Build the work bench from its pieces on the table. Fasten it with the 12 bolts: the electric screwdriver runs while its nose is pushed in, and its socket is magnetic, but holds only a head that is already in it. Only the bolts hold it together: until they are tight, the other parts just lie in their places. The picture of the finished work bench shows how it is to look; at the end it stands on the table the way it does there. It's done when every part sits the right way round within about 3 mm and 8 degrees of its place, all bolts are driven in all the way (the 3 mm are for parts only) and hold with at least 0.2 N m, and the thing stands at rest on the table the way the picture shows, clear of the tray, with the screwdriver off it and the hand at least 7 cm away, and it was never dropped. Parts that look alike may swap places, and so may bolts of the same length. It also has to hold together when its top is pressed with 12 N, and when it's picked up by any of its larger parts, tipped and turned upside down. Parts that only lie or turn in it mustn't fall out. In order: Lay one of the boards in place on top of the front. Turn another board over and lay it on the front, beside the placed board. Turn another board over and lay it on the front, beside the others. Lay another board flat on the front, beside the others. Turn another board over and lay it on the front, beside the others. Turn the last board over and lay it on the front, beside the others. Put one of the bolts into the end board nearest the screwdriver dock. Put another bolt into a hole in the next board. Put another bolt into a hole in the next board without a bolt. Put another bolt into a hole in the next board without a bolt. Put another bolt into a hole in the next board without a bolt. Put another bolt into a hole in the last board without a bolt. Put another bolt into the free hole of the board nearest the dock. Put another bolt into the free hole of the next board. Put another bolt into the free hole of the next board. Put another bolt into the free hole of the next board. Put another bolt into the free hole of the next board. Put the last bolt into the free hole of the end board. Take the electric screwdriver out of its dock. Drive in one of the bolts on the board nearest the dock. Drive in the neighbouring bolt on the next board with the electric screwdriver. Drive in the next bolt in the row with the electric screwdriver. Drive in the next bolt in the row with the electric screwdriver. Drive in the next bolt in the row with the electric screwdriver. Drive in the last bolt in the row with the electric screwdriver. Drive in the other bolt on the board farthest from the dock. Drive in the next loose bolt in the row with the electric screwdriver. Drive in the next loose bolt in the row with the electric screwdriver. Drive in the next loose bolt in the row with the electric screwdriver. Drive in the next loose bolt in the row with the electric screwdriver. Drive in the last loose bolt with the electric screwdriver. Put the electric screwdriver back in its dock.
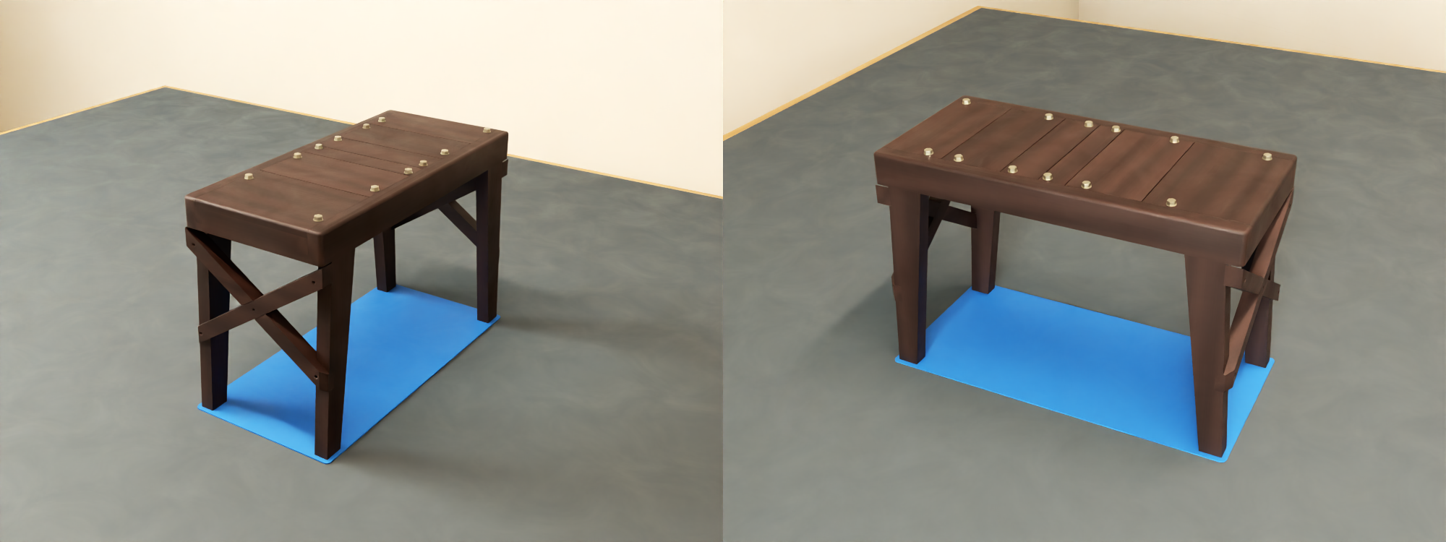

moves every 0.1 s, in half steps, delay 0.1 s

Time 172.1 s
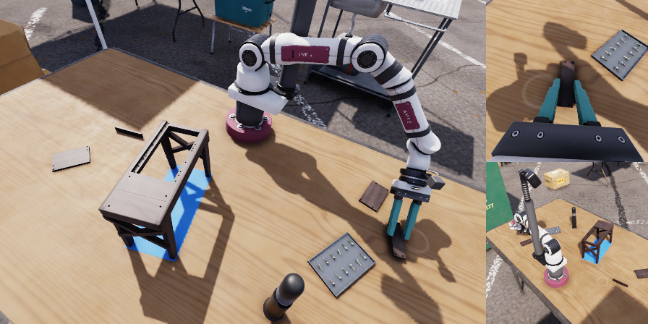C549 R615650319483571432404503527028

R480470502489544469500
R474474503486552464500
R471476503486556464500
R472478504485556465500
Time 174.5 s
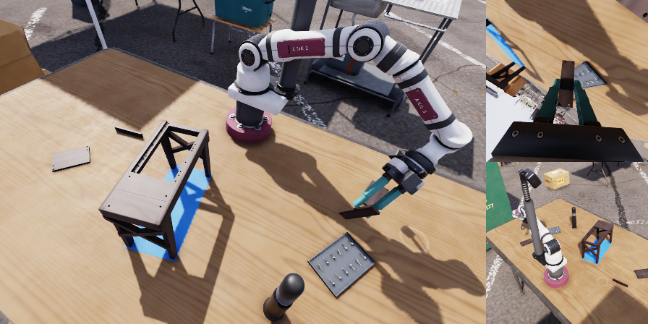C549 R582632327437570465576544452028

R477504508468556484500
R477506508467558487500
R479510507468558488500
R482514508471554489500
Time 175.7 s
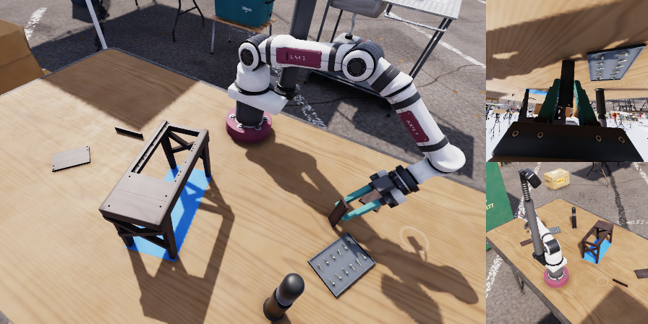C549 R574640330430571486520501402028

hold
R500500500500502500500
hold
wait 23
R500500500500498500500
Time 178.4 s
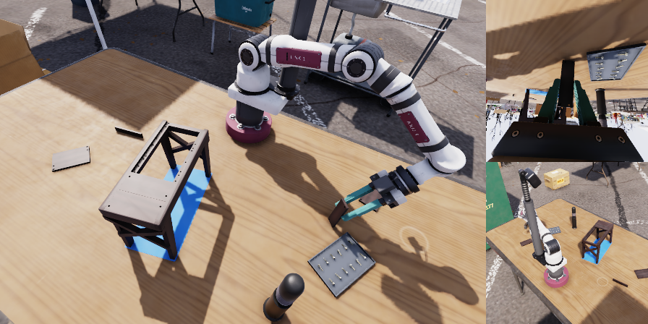C549 R574640330430571487519501402028

R500502500502494499500
R500504500
R501504502
R501506502
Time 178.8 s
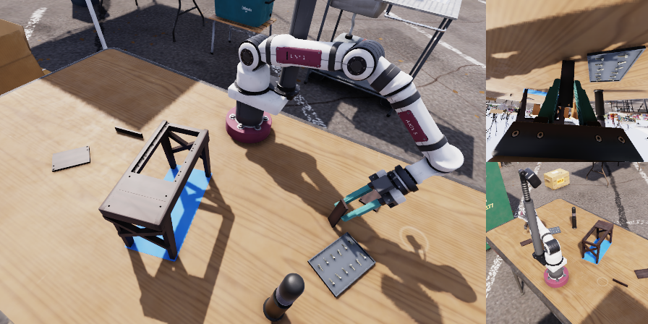C549 R574641330431571486522502402028

R500506500
R500500500
hold
hold
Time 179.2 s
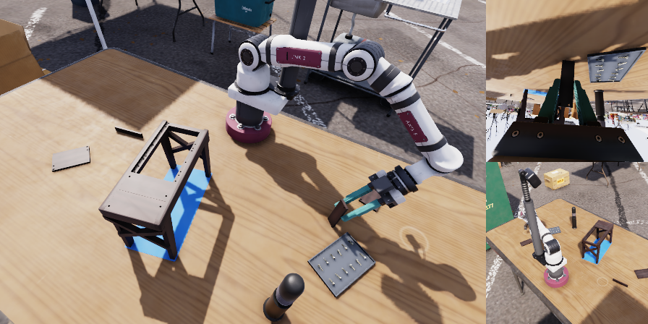C549 R575641330431571486522502402028

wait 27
R500500500500500500515
hold
hold
hold
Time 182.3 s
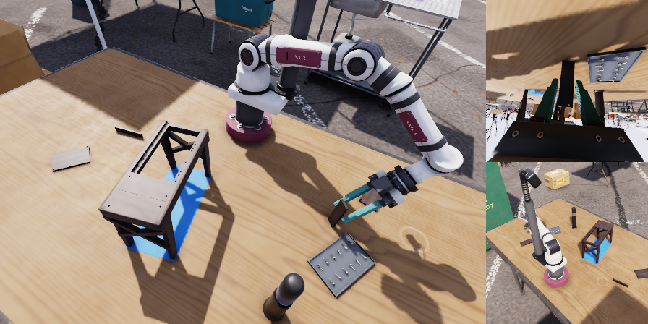C549 R575641330431571486522502402043

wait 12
R503496501
R507492500
R515484503
R521476504
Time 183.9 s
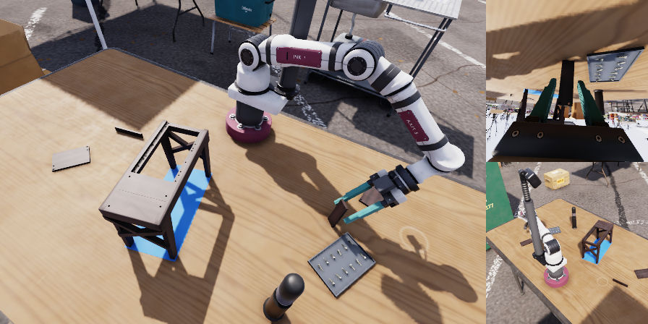C549 R575640330431571486522501402043

R521466504504500495500
R519456505510502490500
R508448502521504481500
R495444499531504470500
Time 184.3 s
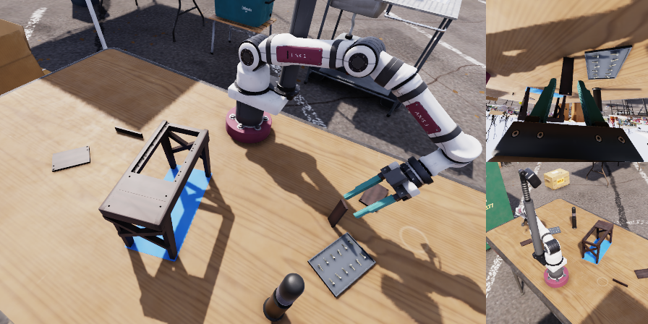C549 R580633331434574488522504402043

R487446498537504460500
R486452496540502457500
R484460496538500453500
R479466496537498449500
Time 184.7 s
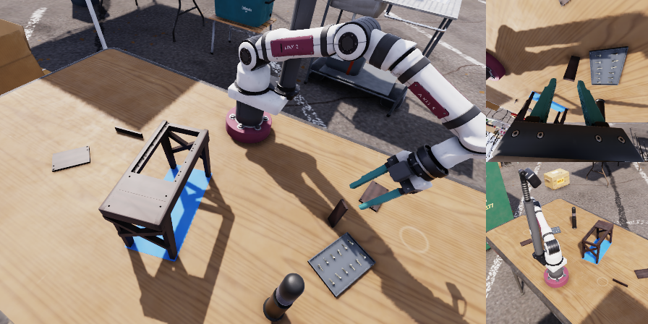C549 R578621330457589511524523406043

R479472496537496444500
R479478496535496441500
R479484496530496439500
R481490495527498438500
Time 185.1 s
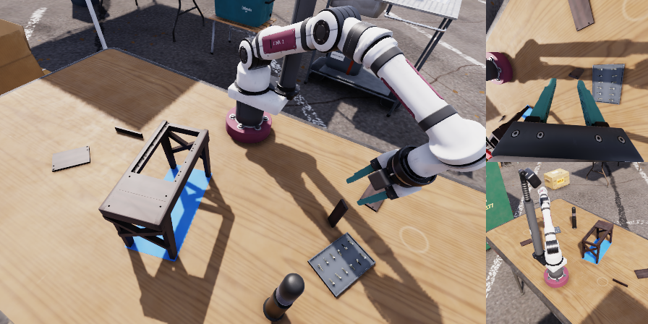C549 R574615329496593536539535415043

R483496494522500439500
R482502497518504439500
R482506497516508440500
R484510496514512439500
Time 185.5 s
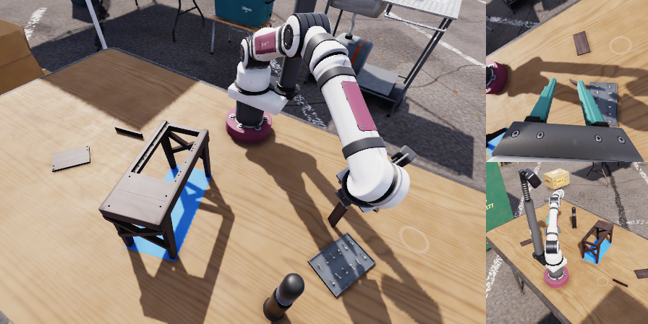C549 R569613328537578551554526420043

R485518497513516437500
R486526499512522440500
R487532498510526446500
R486536496509526451500
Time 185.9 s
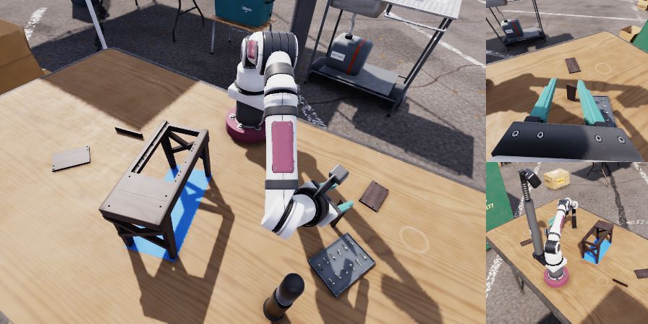C549 R566618328577543548550507414043

R486546496507528457500
R487556498508532461500
R493560500509532467500
R501558502507526475500
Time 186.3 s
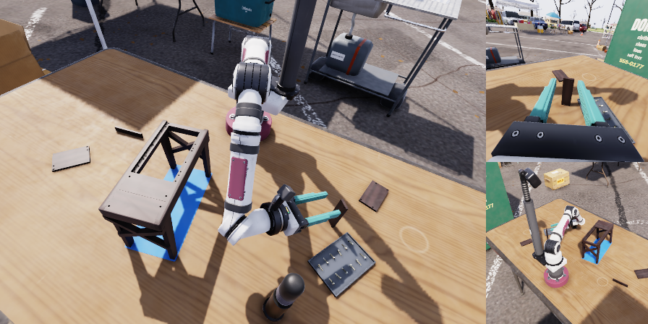C549 R563629327595512530531499405043

R509544504504518486500
R516524504501510495500
R518510503
R515502503
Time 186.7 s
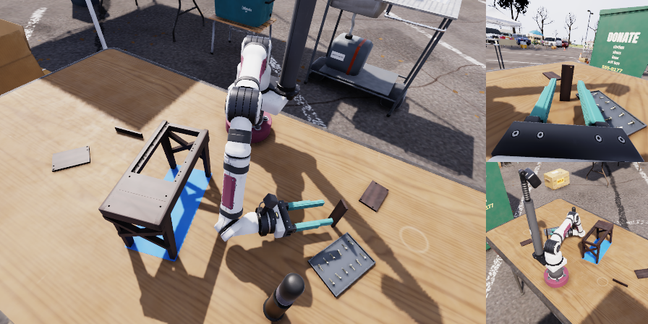C549 R565637328598501519519499402043

R510500501
R504500500500500500500
hold
hold
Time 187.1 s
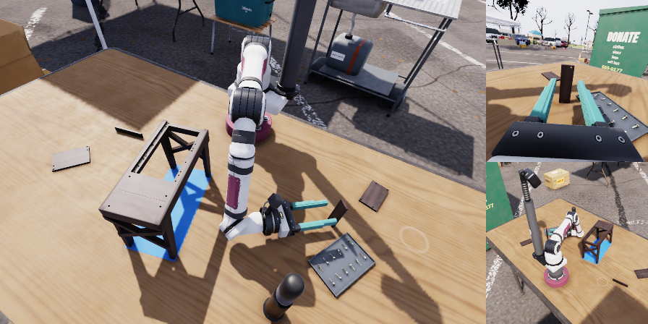C549 R567637328598501519519499402043

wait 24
R503500501
R506500503
R511500503500498500500
R515500503
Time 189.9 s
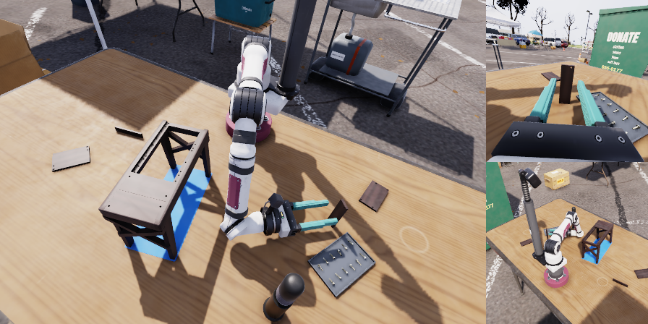C549 R568637328598501519519499402043

R517500502501498502500
R515500503
R513500502
R510500501
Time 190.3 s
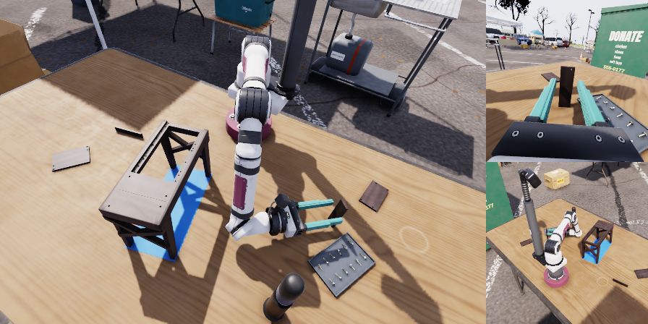C549 R571637329598502521521500402043

R507500500
R505500501
hold
hold
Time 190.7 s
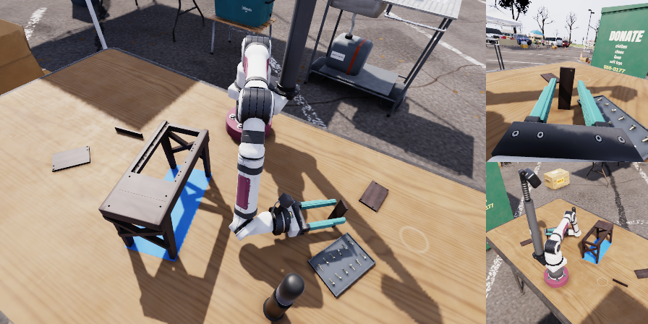C549 R573637329598502521521500402043

R500500500500500500493
hold
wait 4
R500500500500500500493
hold
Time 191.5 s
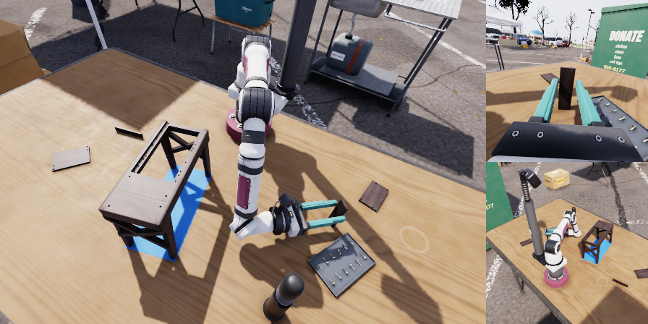C549 R573637329598502521521500402036

R500500500500500500493
hold
hold
hold
R500500500500500500493
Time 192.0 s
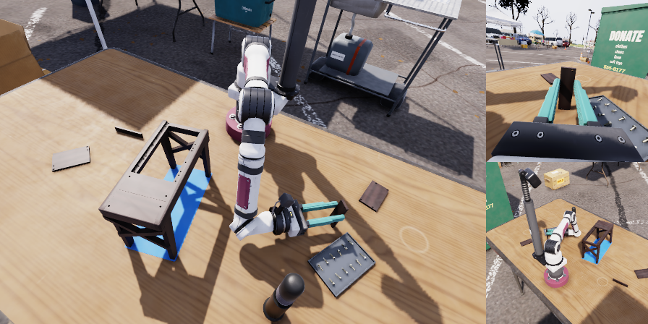C549 R573637329598502521521500402028

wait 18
R500498500
R500492500
R496482498498498501500
R482464492495496507500
R466448485492496514500
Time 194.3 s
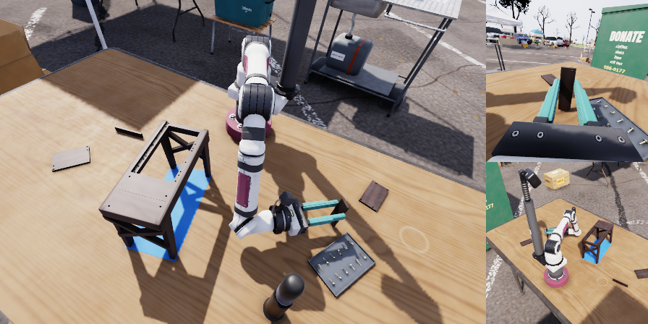C549 R571633328598505522522498402028

R449438479487496521500
R436436472484496528500
R427442473484498532500
R422448473485500534500
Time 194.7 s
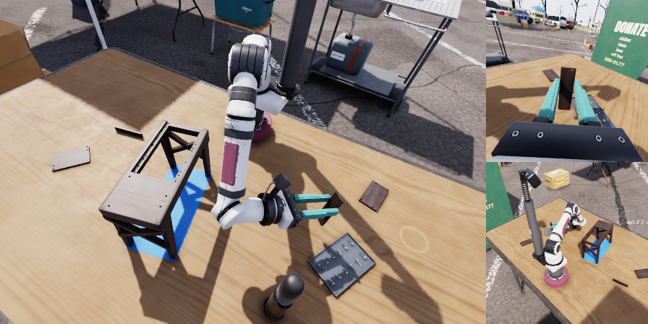C549 R560621324595523522524493403028

R414448475486502536500
R409450478486504540500
R404456481487508542500
R401460485490510543500
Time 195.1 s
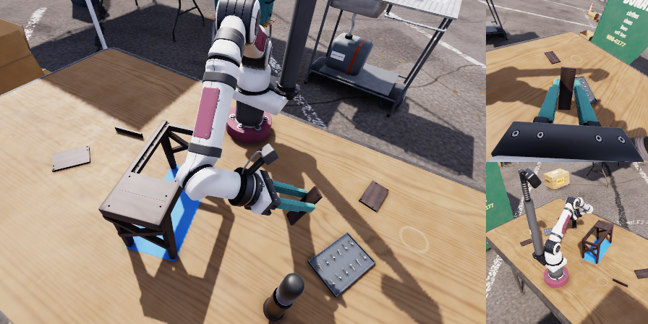C549 R539609318583554513523489403028

R398460491493514543500
R399460496493516543500
R400466502494518542500
R402470506496518541500
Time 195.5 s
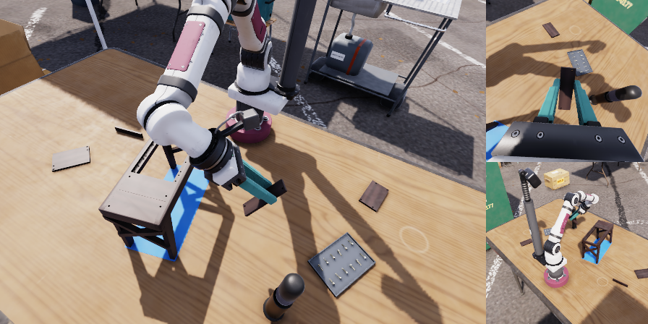C549 R519601317565576502515489402028

R397474509499520542500
R392478513502524543500
R391482523503526545500
R389488531504528544500
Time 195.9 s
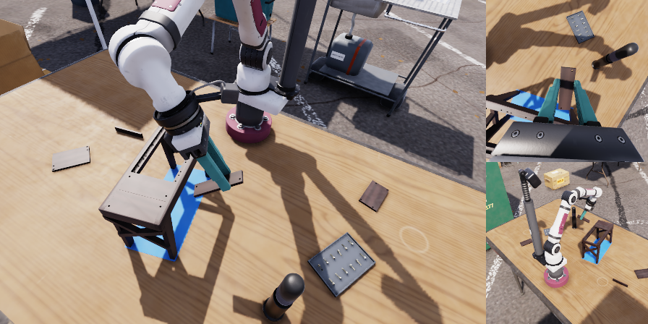C549 R497596320539592493502491400028

R392496537508528542500
R398508540511526540500
R412524539515522535500
R429536534515518526500
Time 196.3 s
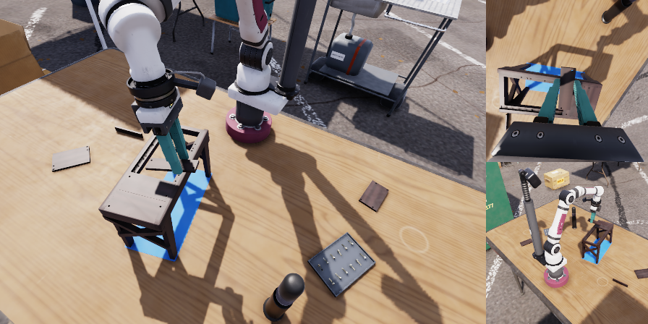C549 R472597329507600495482496402028

R453540522510512517500
R476536511506506510500
R491524505
R498512501
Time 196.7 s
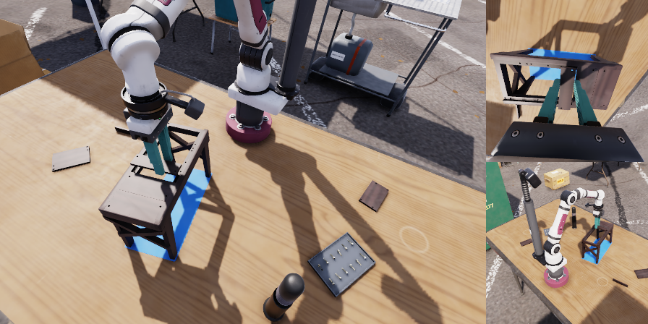C549 R466604332499600500477499403028

hold
hold
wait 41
R501502497501500497500
R501504497500498496500
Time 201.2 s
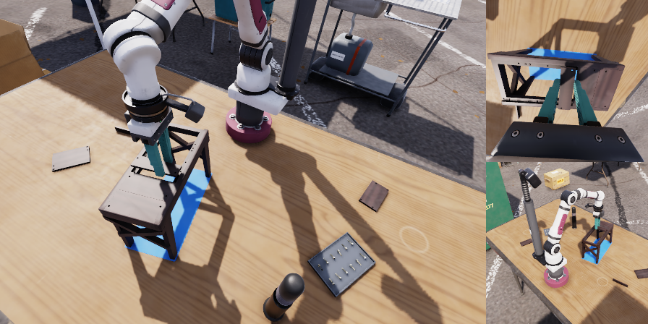C549 R466605332500600500477500403028

R501508497498498497500
R500512500498500497500
R500510500
R497506499
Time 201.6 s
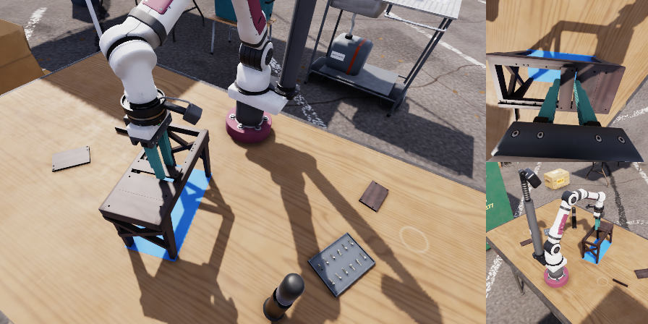C549 R466606332502600499477499403028

R496504500
R496502500498500501500
R497502499499500503500
R497502499500500504500
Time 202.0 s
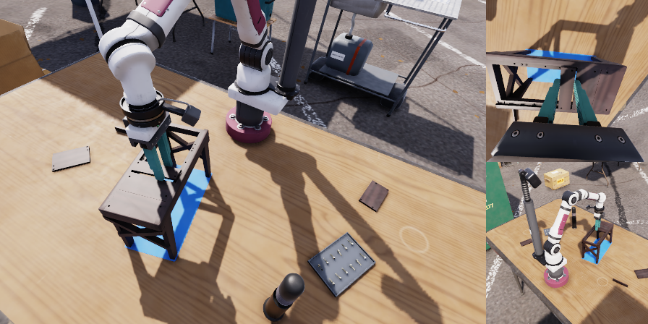C549 R466607332502600498477499403028

R497502499499500505500
R497502499499500505500
R499502498
R500502496499498503500
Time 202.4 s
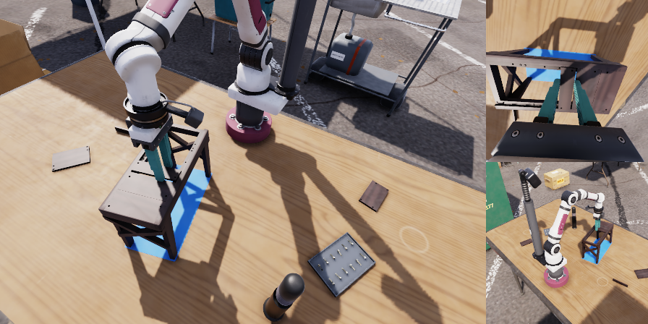C549 R466608332499600498477498403028

R501502497498500504500
R500500500497500502500
R500500500
R499500498497500499500
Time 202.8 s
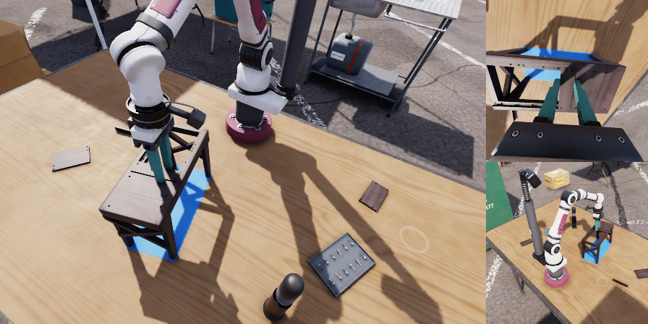C549 R466608331497600496478496403028

hold
R500500500498500501500
hold
hold
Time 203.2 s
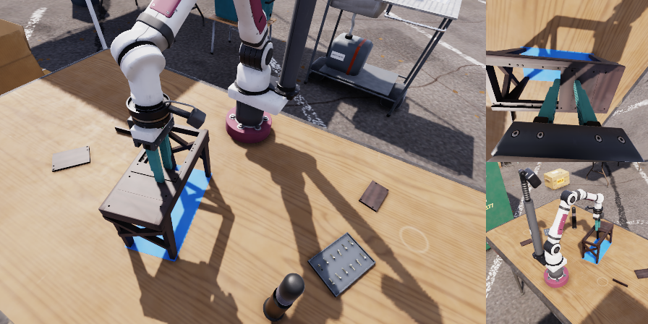C549 R466608331497600495478494403028

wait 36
R500500500500500500514
R500500500500500500506
hold
hold
hold
